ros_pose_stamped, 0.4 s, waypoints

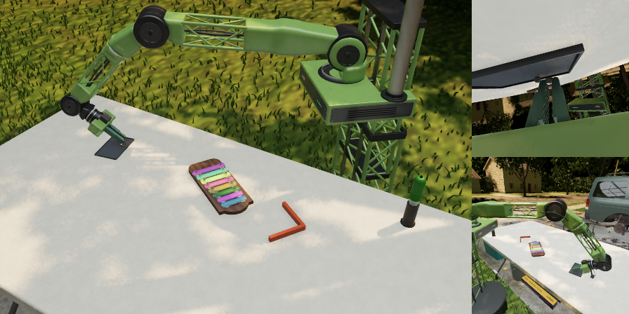R 893 -106 18, -73 37 -57, -46 -89 0, 8. Base. Camera 732 1566 1123, -14 -80 -59, -99 17 1
pose: {position: {x: 0.8927, y: -0.1063, z: 0.0181}, orientation: {x: -0.863, y: 0.208, z: 0.448, w: 0.110}}
gripper: {position: 0.0080}
base: {forward: 0.0000, left: 0.0000, turn_left: 0.000}

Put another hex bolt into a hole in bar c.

pose: {position: {x: 0.8685, y: -0.0925, z: 0.0569}, orientation: {x: -0.910, y: 0.121, z: 0.395, w: 0.044}}
gripper: {position: 0.0001}
